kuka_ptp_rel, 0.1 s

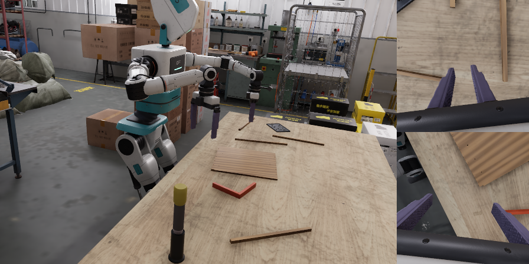R joints 78 66 -68 110 -91 102 -17, 419 -330 178, 0 0 -100, 87 -50 0, 128. L joints 87 38 -92 81 89 -85 56, 538 225 97, 0 0 -100, 22 -98 0, 34. Torso joints 330. Base. Camera 826 -1647 678, -29 89 -35, 94 33 7

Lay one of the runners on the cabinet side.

L: PTP_REL {A1 -0.65, A2 0.25, A3 -0.10, A4 -1.17, A5 -0.32, A6 0.64, A7 -1.04}
